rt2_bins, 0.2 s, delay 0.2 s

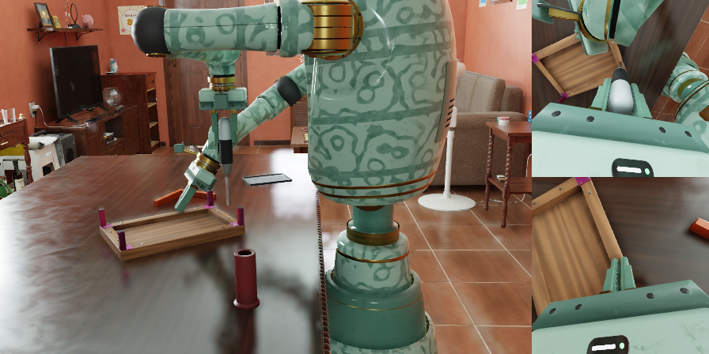R 510 39 38, 44 38 -81, 64 -77 -1, 4. L 362 49 234, 1 -3 -100, -95 -30 0, 32. Base. Camera -226 1250 483, 36 -90 -26, -93 -37 -3

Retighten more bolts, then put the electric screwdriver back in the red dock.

0 128 128 128 128 128 128 239 128 128 127 128 128 128 203 128 128 128
